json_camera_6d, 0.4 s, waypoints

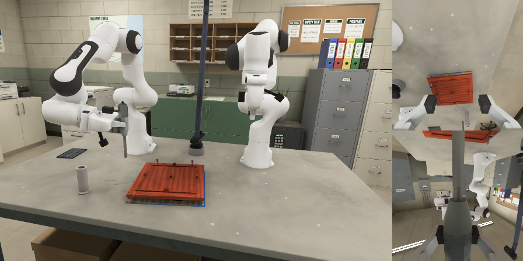R -283 -30 885, 97 15 18, -14 -25 96, 34. L 205 -61 841, -3 97 25, -15 24 -96, 62. Camera 494, 3 -97 -25
{"right": {"position": [-0.283, -0.030, 0.885], "rotation": [-0.192, 0.956, 0.222, -0.140, -0.251, 0.958], "gripper": 0.034}, "left": {"position": [0.205, -0.061, 0.841], "rotation": [0.988, 0.063, -0.138, -0.150, 0.243, -0.958], "gripper": 0.062}}

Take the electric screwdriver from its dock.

{"right": {"position": [-0.190, -0.020, 0.906], "rotation": [-0.197, 0.952, 0.235, -0.020, -0.243, 0.970], "gripper": 0.000}, "left": {"position": [0.115, -0.093, 0.850], "rotation": [0.992, 0.066, -0.109, -0.122, 0.251, -0.960], "gripper": 0.062}}
